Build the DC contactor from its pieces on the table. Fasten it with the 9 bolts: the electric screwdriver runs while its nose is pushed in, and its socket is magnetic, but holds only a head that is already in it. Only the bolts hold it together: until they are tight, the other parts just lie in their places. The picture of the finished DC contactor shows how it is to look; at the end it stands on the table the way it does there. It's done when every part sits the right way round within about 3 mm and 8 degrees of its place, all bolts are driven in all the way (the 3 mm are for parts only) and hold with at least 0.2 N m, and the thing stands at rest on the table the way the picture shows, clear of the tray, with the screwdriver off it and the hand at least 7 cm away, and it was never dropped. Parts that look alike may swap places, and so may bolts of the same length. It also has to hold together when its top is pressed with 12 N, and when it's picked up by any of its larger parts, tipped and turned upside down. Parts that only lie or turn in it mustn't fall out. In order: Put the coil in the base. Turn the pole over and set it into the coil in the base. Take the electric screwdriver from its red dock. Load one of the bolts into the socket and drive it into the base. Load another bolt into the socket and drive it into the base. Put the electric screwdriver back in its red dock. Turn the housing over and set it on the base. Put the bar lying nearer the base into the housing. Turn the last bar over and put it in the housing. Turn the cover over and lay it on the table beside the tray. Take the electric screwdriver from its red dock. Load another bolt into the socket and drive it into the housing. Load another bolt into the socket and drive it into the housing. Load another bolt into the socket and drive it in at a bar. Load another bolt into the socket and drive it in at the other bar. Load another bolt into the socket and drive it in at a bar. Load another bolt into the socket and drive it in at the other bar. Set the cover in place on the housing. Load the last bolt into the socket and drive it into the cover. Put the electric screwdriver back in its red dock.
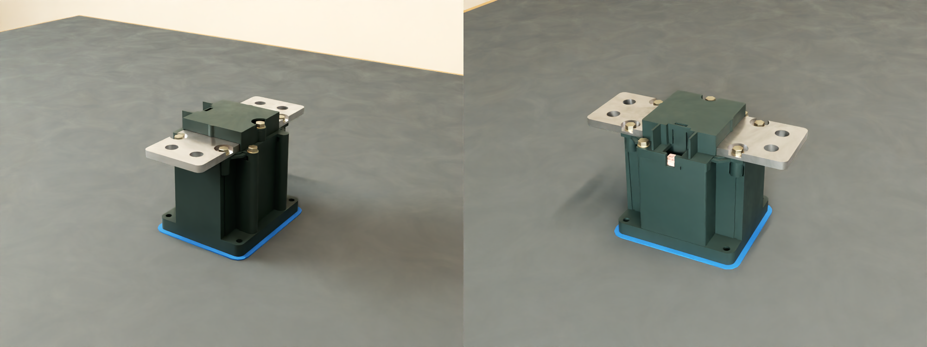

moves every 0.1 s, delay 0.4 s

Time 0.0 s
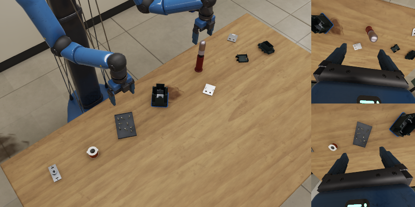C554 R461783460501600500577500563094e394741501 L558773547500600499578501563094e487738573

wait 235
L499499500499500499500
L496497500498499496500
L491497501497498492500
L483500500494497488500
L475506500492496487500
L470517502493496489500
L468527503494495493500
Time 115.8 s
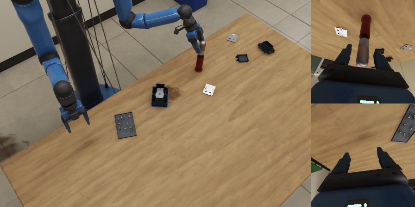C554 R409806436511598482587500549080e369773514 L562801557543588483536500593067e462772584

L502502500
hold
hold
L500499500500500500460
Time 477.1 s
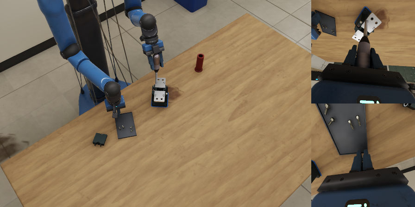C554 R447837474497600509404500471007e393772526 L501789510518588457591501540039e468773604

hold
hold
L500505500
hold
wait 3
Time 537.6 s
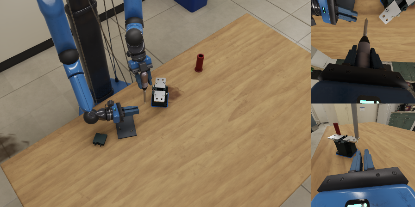C554 R476820468595516527530479407011e393771516 L488777474518588457592501540039e472767568

R499503497471485498500 L526499540
R499503497471484498500 L523502535501498500500
R498503497471484498503 L519505528
R498503497472483498500 L512509518
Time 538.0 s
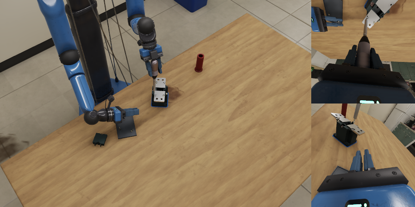C554 R475822467590529533544440434011e394771514 L500777492517588456592501538039e474771582

R499503496472482498500 L505511508500499499500
R499503496473481498500 L501510503
R498503496474480498495 L499506501
R498503496474479498500 L499502500
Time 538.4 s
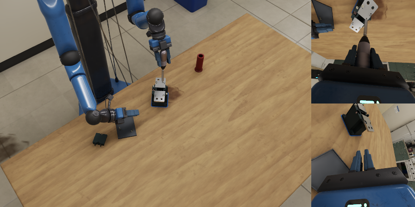C554 R475823466582543537553418479011e396770512 L510778507518588457592501540039e473772592

R498503497475478498500
R499503496476478498504
R499502495476477498500
R498503496477476498500
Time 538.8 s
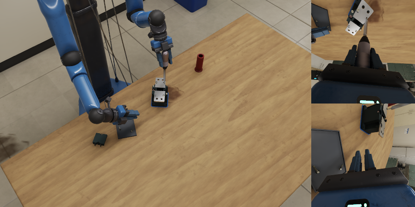C554 R474825464572557539548418530014e398769509 L511783509519588457591500540039e471773596

R498503496478475499500
R498502496479475500500
R498502495480474500500
R498503496481473500500 L500499501
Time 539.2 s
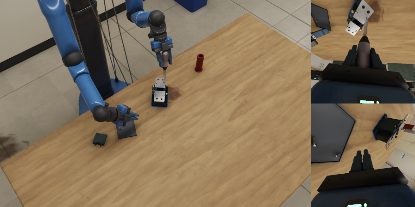C554 R474826462561570538528437572008e400768508 L511783509519588457591500540039e471773596

R497503495482472500500
R497502495483471501500
R497502495484471502503
R497502495485470502503
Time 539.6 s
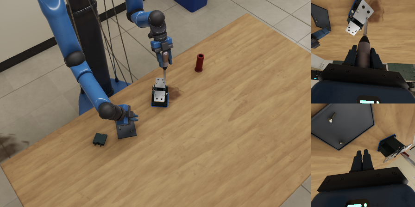C554 R473827460547581535493464593008e403767506 L511783509519588457591500540039e471773596

R498502494487471502503
R498505495489474503497
R498509497492478503500
R499514498495486502500
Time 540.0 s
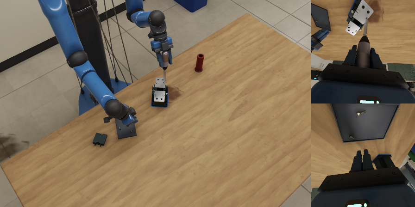C554 R472828458531590529452488587008e407766505 L511783509519588457591500540039e471773597

R498517498497493501500
R498514499499497500500
R500508500
R500504501
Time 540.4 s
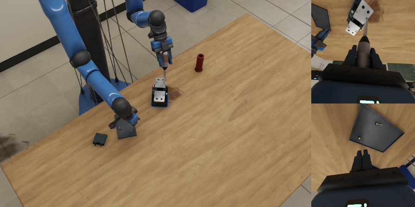C554 R471831455517596523422499562006e411764503 L511783509519588457591500540039e471773597

hold
hold
hold
hold
